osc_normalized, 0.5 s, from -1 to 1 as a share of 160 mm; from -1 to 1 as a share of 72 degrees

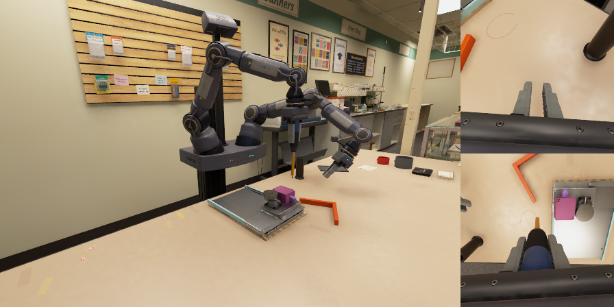R 519 -29 1019, 0 0 -100, 11 -99 0, 32. L 539 195 825, -43 -46 -78, -63 77 -11, 16. Base. Camera 997 -693 1163, -78 58 -24, 60 80 -4

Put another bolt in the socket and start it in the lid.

[-0.010, -0.430, 0.028, 0.000, 0.000, 0.000, 0.60, 0.063, 0.294, -0.027, 0.173, -0.232, -0.273, 0.82, 0.000, 0.000, 0.000]
